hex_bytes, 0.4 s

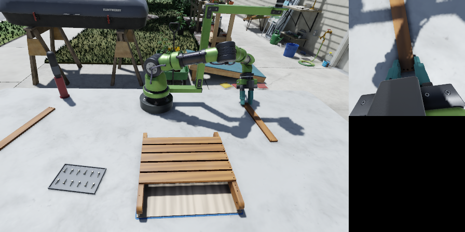R 412 533 862, 6 86 -50, -99 0 -13, 33. Camera 551, 3 60 80, 100 -5 0

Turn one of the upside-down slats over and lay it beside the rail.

9EF83E6638226F27C9A80
